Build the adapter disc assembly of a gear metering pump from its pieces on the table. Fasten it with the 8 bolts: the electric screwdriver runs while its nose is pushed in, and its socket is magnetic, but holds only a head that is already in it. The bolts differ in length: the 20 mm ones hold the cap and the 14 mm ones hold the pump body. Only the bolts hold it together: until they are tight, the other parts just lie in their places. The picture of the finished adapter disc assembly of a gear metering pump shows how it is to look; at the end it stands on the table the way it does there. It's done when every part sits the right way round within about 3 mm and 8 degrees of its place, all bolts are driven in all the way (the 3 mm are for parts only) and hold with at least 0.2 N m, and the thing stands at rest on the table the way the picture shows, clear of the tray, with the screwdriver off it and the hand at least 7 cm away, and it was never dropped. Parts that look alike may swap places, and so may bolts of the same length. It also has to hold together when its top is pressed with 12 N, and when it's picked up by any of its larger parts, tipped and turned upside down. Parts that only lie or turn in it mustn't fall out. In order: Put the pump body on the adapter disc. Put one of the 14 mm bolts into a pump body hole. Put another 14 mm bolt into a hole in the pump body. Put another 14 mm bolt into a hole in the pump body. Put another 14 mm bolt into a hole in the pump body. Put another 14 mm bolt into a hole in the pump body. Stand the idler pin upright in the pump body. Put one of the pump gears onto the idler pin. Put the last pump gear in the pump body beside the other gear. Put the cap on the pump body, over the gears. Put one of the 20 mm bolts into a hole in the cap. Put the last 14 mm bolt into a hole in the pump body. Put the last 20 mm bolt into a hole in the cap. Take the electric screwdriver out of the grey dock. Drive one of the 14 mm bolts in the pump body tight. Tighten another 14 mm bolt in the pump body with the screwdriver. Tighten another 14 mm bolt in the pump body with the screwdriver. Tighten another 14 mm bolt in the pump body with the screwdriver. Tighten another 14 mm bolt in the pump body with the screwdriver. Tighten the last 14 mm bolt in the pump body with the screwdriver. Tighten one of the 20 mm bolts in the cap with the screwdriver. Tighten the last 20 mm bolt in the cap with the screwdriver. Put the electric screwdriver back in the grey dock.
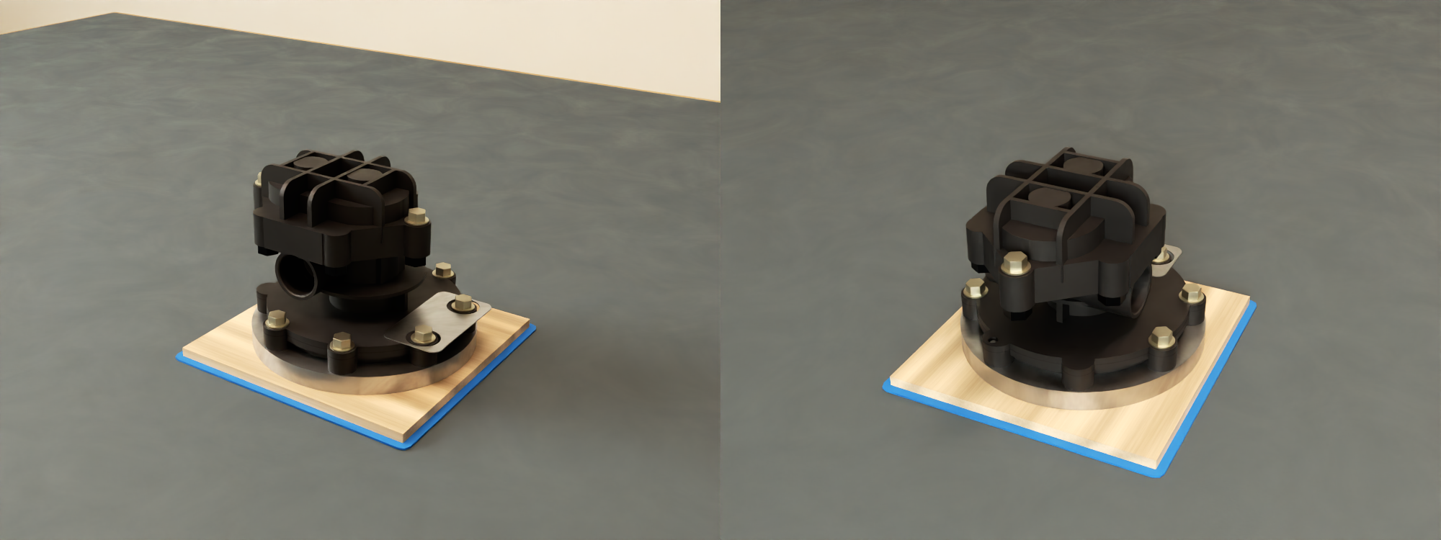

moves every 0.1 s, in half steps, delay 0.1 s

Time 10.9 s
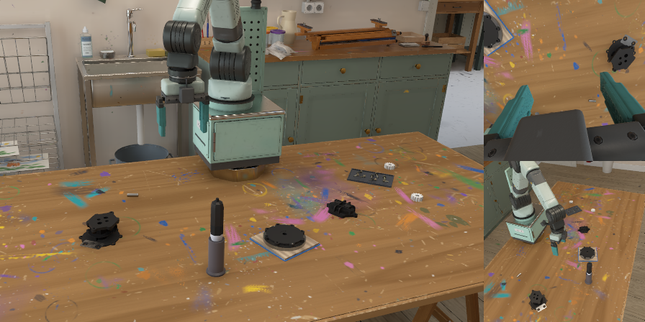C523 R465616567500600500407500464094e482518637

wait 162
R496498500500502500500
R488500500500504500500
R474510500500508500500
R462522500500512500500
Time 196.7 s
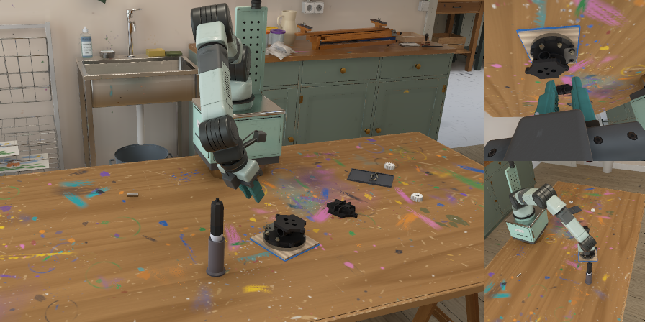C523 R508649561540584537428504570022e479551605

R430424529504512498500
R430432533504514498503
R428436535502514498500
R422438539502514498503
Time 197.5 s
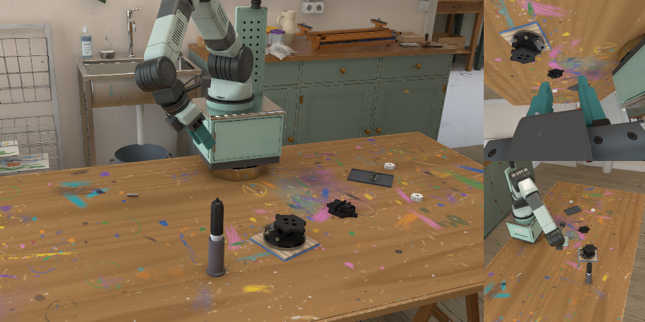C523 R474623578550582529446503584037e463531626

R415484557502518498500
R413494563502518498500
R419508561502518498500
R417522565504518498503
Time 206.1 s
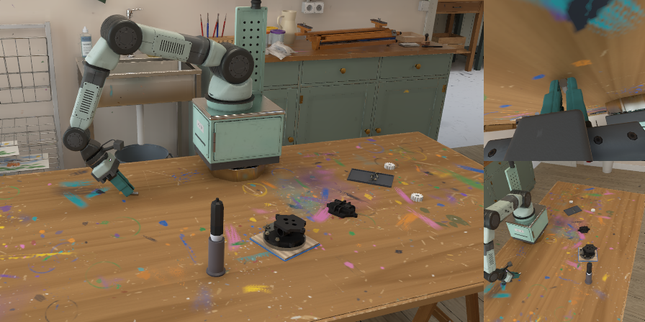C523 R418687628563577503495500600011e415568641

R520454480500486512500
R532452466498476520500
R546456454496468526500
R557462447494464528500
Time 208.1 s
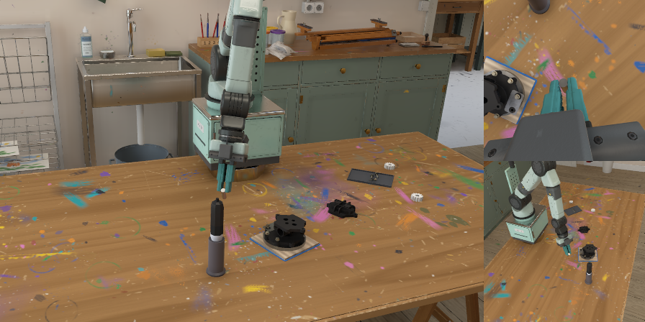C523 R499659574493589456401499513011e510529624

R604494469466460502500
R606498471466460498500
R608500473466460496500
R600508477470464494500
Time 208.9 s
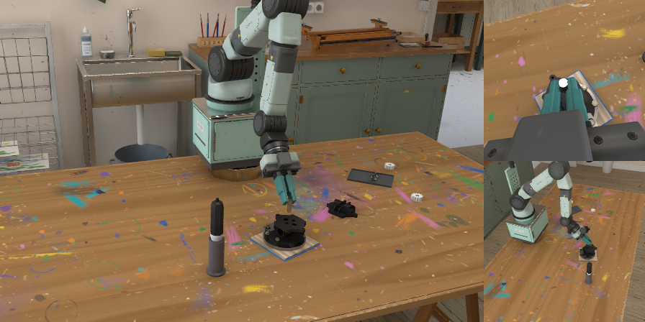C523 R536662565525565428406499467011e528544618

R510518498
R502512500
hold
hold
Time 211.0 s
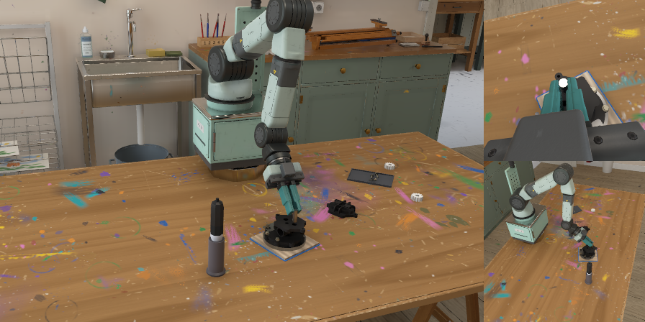C523 R538668564527564428406499465011e530549615

R500506498
R500506500
R500508500
R500508500
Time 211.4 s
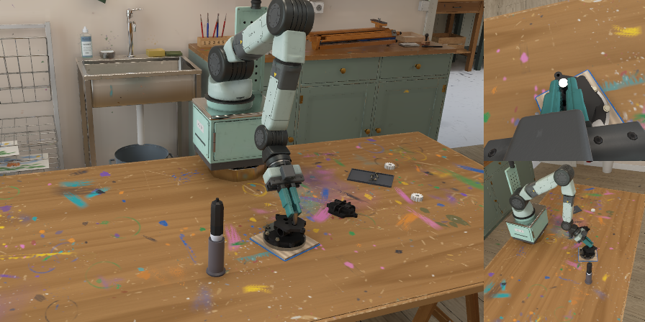C523 R538669564527564428406499465011e530551614

R500508500
R500510500
R500508498
R500506500
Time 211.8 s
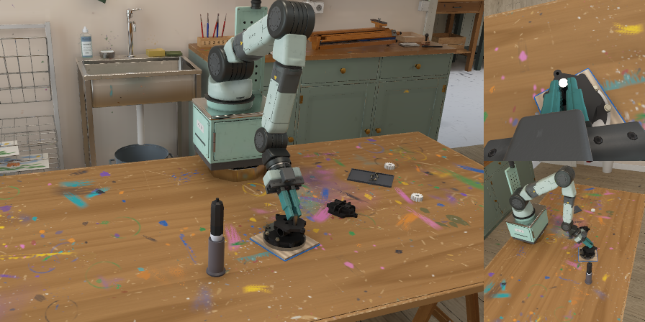C523 R538671564527564428406499465011e531552613

hold
hold
hold
R500500500
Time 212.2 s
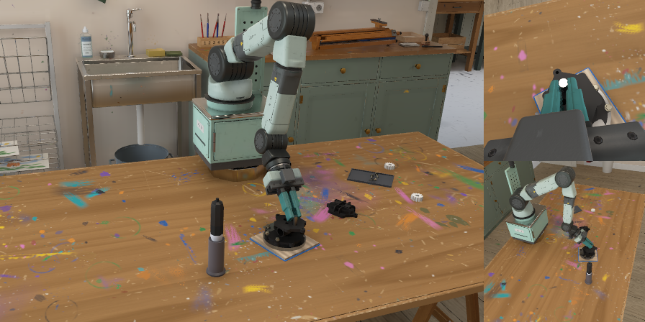C523 R538672564527564428406499465011e531553613

hold
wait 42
R500500500498500500515
hold
hold
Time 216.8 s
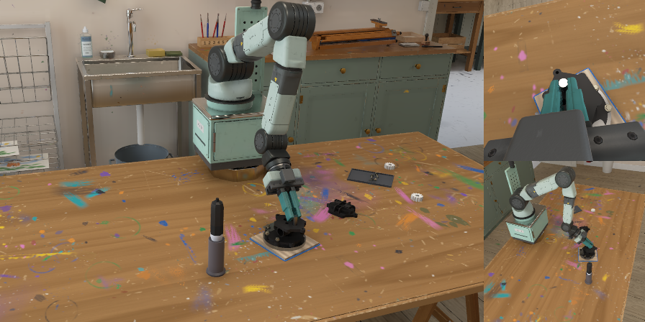C523 R538672564526564428406499465016e531553613

hold
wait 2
R500498500
R500492500
R500484504
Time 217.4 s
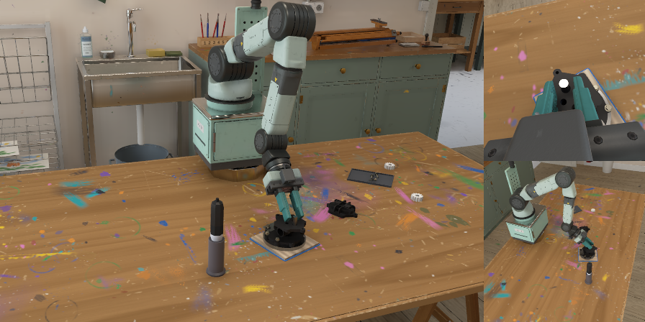C523 R538671564527564427406499465026e531553613

R502476508502498500500
R512470512502496500503
R528464516502492500500
R548466524502488502507
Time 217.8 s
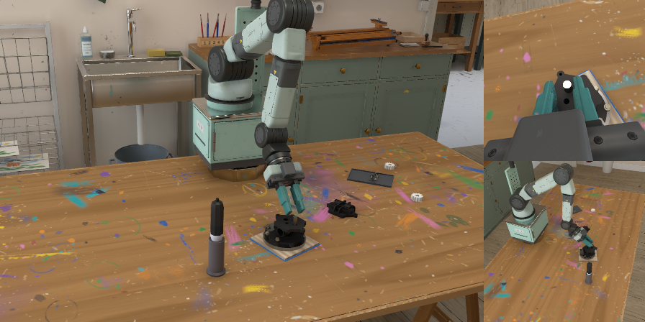C523 R539666566528564429407499463029e530546617

R570472533504484502500
R584478537504482502505
R594484541506478504500
R596492543508478504505
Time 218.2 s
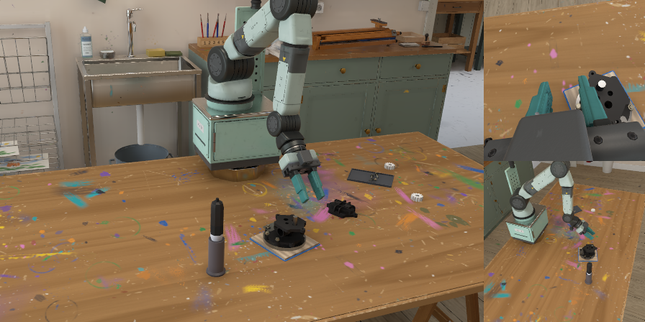C523 R555660573535567434412499452038e535540626

R600496545510478506500
R598500549510478506505
R599502553512476508500
R595506555512478510505
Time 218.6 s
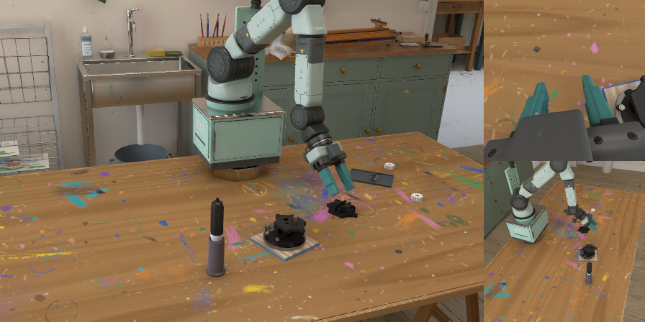C523 R576659584542573446422499437048e541538634

R593508557514478512500
R591510561514478512504
R585512559514478514500
R585514563514478516500
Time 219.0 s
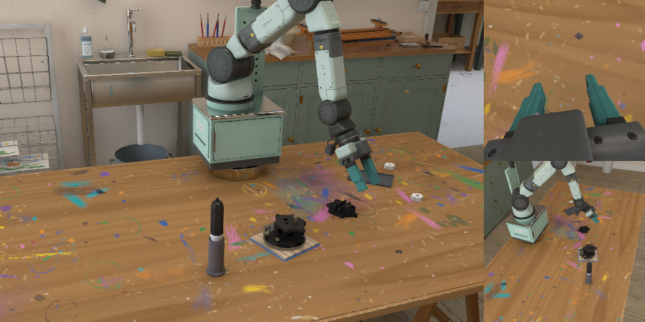C523 R597661597543581461434499425057e548539641

R585514565514478518500
R579516565514480520503
R579518567516480522500
R577520569516480522500
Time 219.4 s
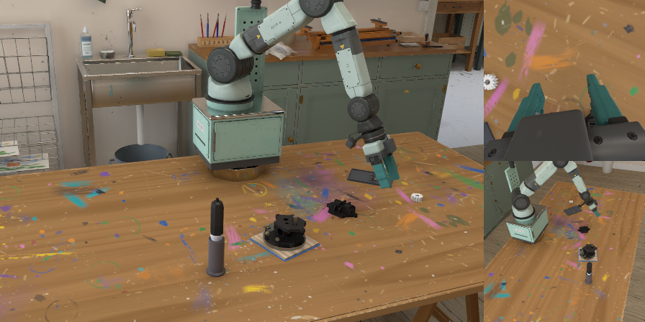C523 R615665611535591477446499416060e558544649

R571524569514480524500
R571526573514478526500
R571528573514480526500
R563530567512482526500
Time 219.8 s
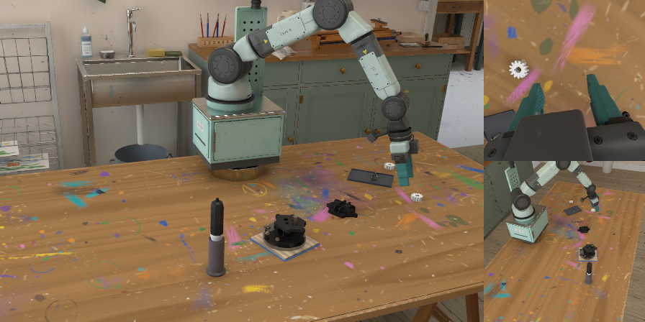C523 R631670626520598491461500408060e568556655

R553534561510484524500
R542536548508486520500
R530536534504490514500
R520530522502494508500
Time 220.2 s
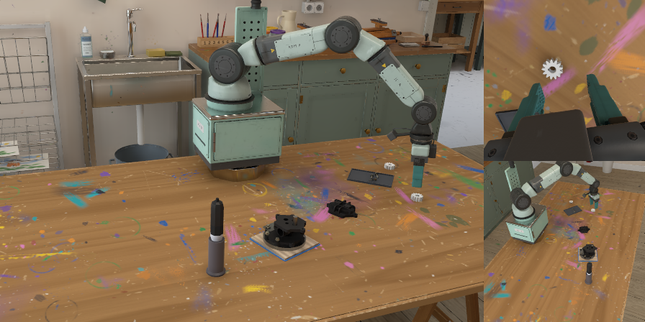C523 R641677638503600499471500404060e577573659

R510522510502498504500
R502512502
hold
hold
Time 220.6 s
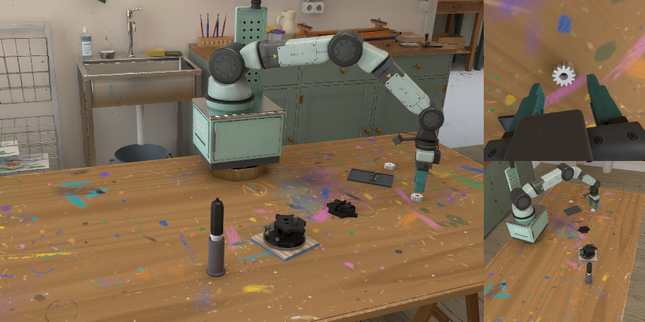C523 R643681640500600500473500404060e578577659

hold
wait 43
R500500500500500500492
R502502500498500494500
R502506500496500486500
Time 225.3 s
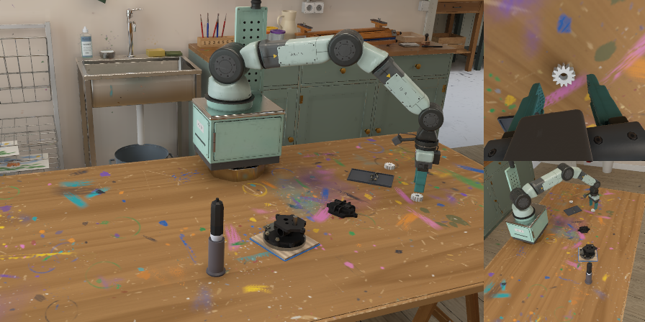C523 R643681640501600500473500404054e578576659

R502508500492502476500
R504510500490502466500
R504514500486502456500
R502514500485504448500
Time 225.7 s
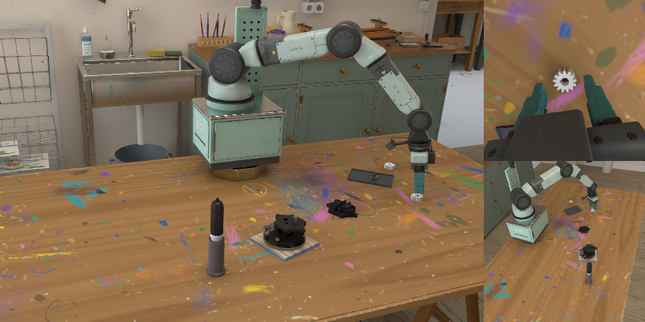C523 R644684640522597494472500404052e575568660

R502512500483504446500
R504510498484502452500
R502514498486502462500
R502514500490502472500
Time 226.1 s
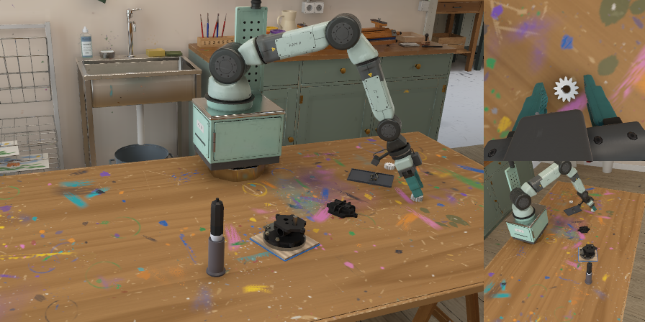C523 R644687640555582482469500405052e576567662

R502512500494502484500
R500512498498500492500
R500508500
R500504500500500500460
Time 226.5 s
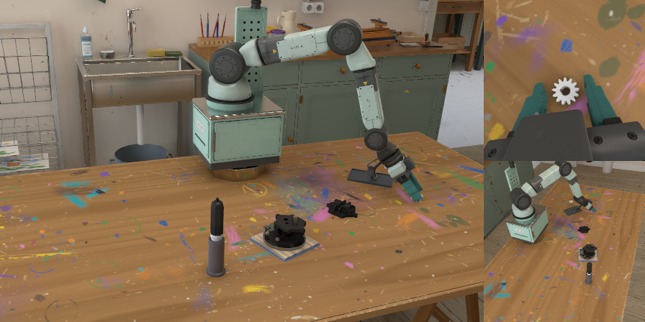C523 R645689640564574479469500405052e577571662

R500502500500500500460
R500502498500500500460
R500502500500500500460
hold
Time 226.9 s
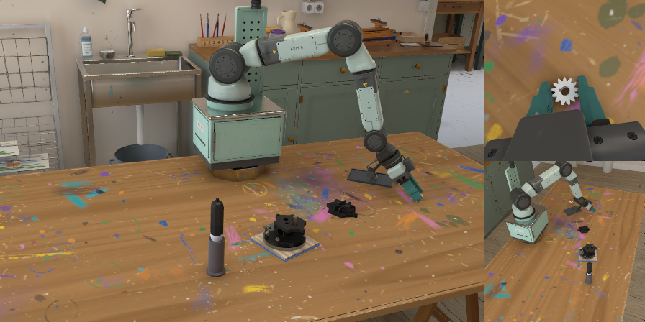C523 R645689640564574479469500405036e577571662

hold
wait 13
R498500502500498504500
R494498504502496508500
R488494508506492516500
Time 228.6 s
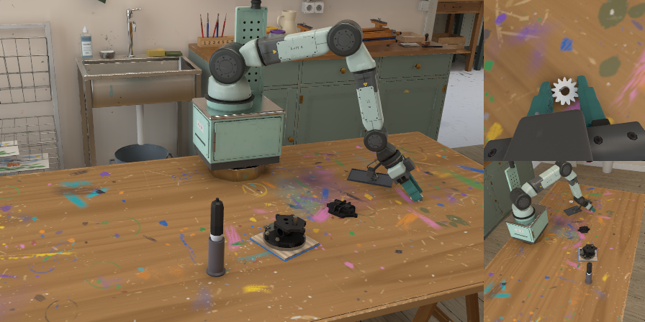C523 R644689640562576480470499405036e577570662

R482490510508488524500
R476488514508482534500
R466490518510478544500
R460490518509474552500
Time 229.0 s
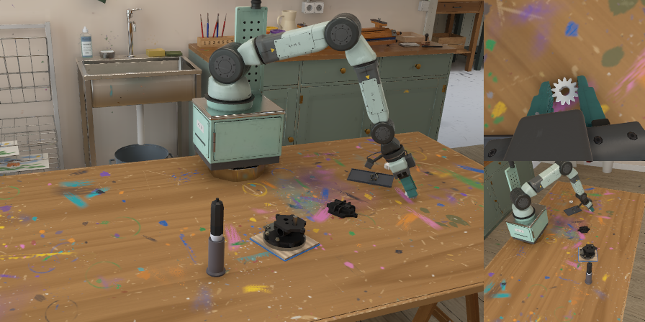C523 R638687643543590492482499402036e573564657

R458492516507474554500
R456494516503472556500
R456496514501472556500
R456496514497472556500
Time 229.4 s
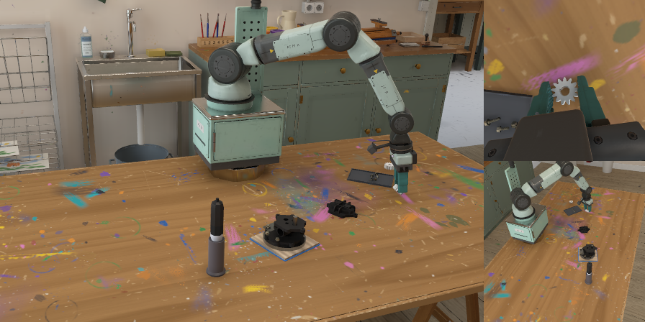C523 R629686646504600499503499400036e573566655

R458498512495474556500
R458500512491474556500
R458502510489472556500
R460504510487474552500
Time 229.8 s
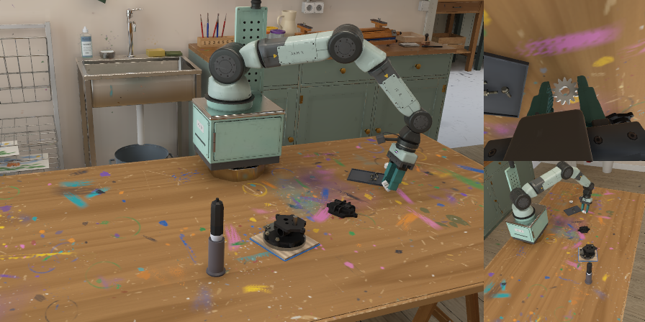C523 R619686649461591489526500403036e579578662

R460506508483474552500
R464508506484476548500
R472508506486480540500
R478506504488484528500
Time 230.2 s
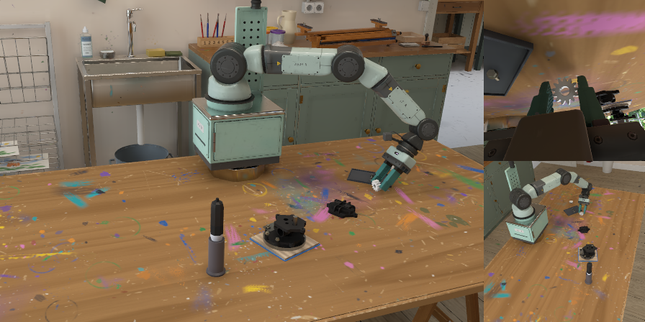C523 R612687650438574473540500408036e583595672

R486506502490488518500
R492504502494494512500
hold
hold
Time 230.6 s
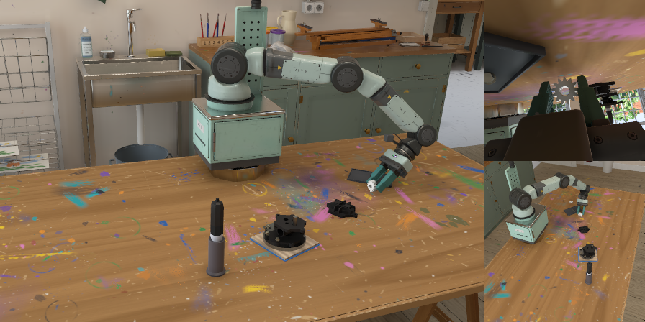C523 R610687650433567466545500411036e583601675

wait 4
R500504500
R500506500
R500506500
R500506500
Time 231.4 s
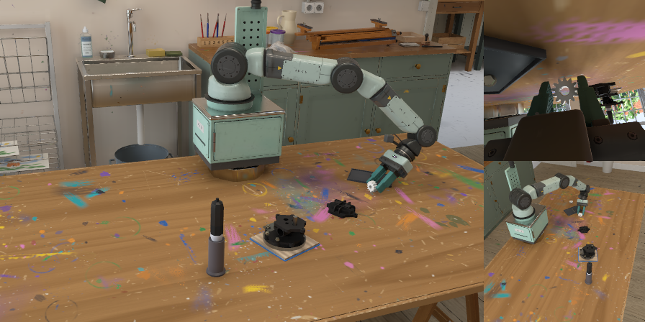C523 R610688650434567466545500411036e583602675

R500508500
R500508500
R500500500
hold
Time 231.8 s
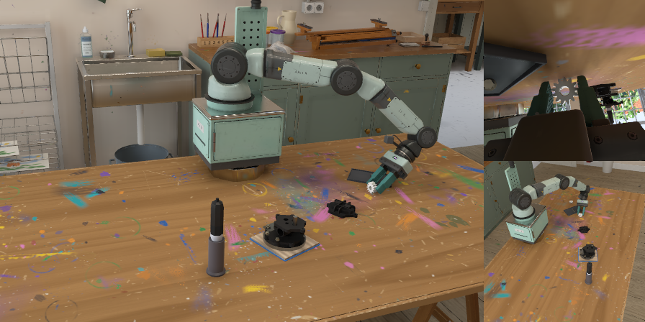C523 R610689650433566466545500411036e583603675

hold
hold
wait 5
R500500500500500498528
hold
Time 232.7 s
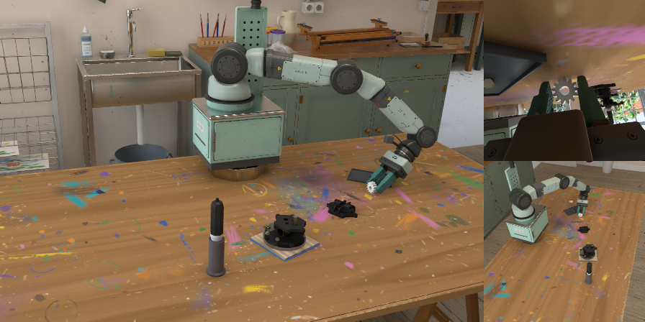C523 R610689650434567466545500411036e583602675

hold
hold
hold
hold
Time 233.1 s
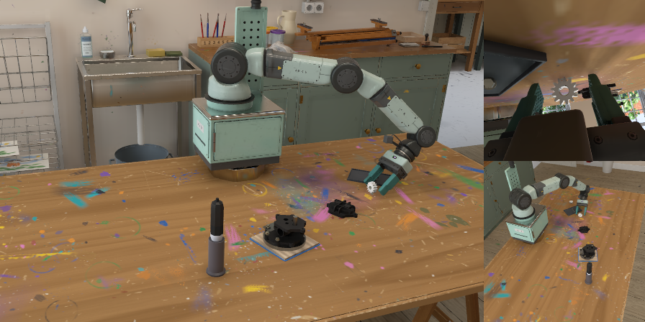C523 R610689650434567466545499411064e583602675

R500500500502500500500
R498500498504500496500
R498498498506500488500
R498496498510500476500
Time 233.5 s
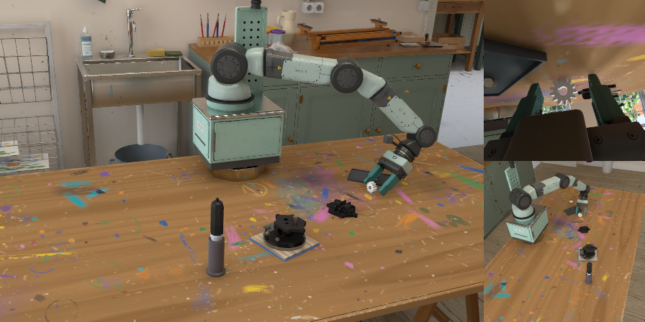C523 R610689650437571468545500411064e583597674

R498496500516500466500
R498496500522500458500
R498496498526500450500
R498496498527500444500
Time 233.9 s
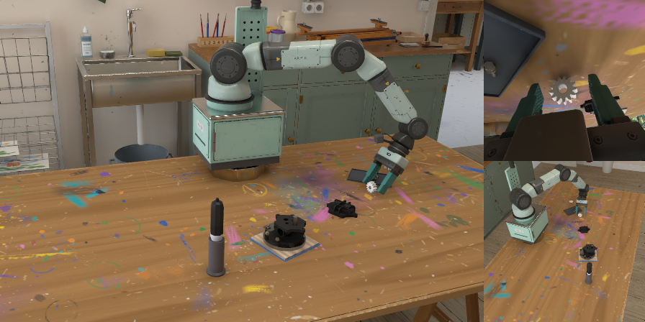C523 R609688650457588478545500411064e579574666

R498496500529500442500
R498496502529500444500
R500496500529500444500
R500498500529500444500
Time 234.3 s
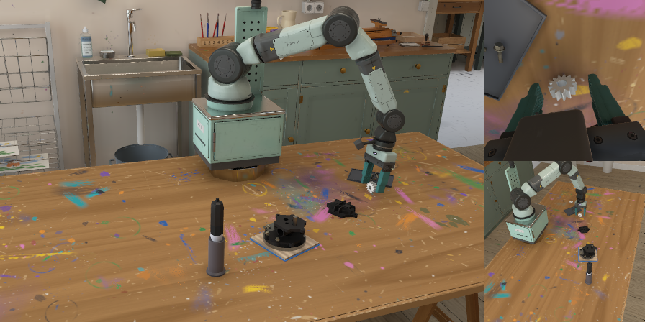C523 R609687650503600501545499411064e568557651

R498500498529500444500
R498500498529500444500
R498500498529500446500
R498500500524500452500
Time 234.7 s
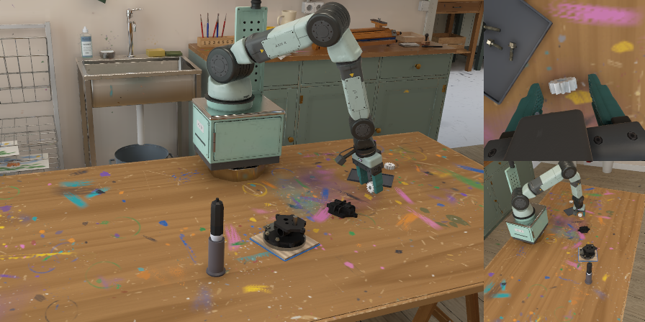C523 R608687650542589521545500411064e552561624

R500502498518500460500
R500504498514500472500
R500504500510500484500
R500502500504500492500
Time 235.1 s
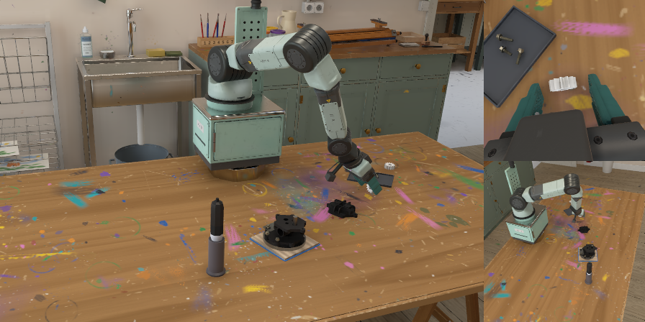C523 R608687649559575529545499411064e540573609

hold
hold
hold
hold
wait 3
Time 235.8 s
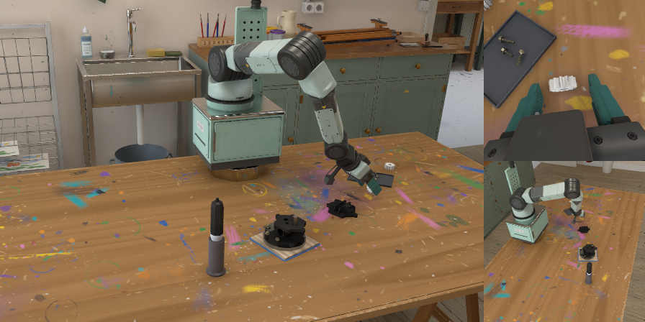C523 R608687649561574530545499411064e539574608

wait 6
R500500500502500500495
R498502500504500502500
R498504500506500504490
R498504502506502504500
R496504504506502504500
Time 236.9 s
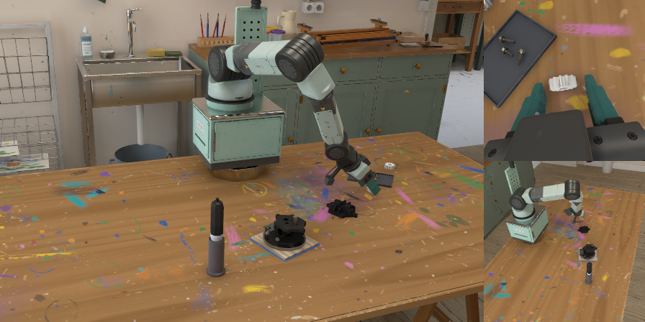C523 R608688649559574532544503410054e537576606

hold
R500500500502500500500
hold
R500502500500500500460
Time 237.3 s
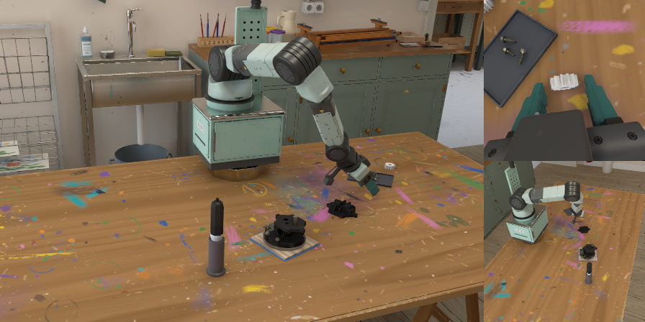C523 R608688650559574533544506410054e536577605

R500502500500500500460
R500500500500500500460
R500500500500500500460
R500500500500500500490
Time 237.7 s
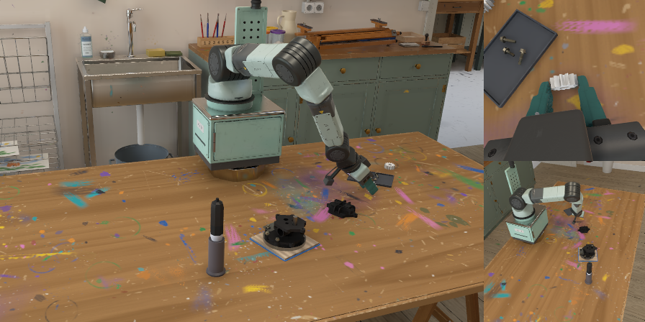C523 R608688650559574533544506410036e536577605

R500500500500500500490
R500500500500500500490
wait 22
R500494500
R500488500
R498478498500500504500
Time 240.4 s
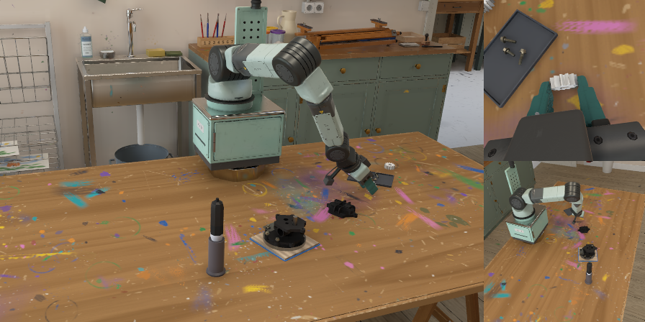C523 R608688650559574533544506410036e535576605

R496470494498500506500
R490462482494500514500
R480458468490502524500
R468462450484502538500
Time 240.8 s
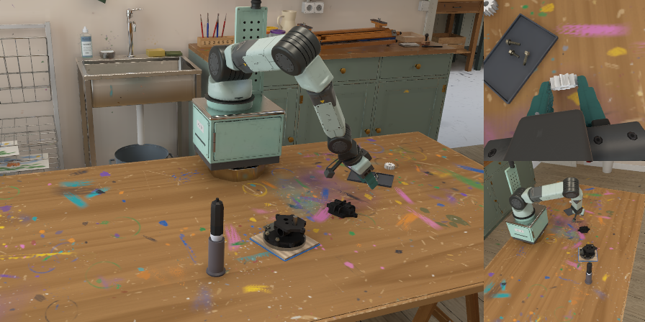C523 R605680646551581530543506410036e535564609

R459466434478502550500
R451468422475504556500
R443470413473504558500
R439470411473502558500
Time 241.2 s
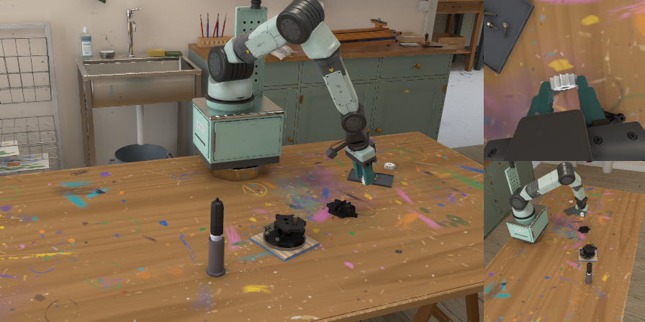C523 R595673630516598513538506408036e539548622

R435468405473504558500
R431468405475504556500
R429470405477502554500
R427472405480502550500
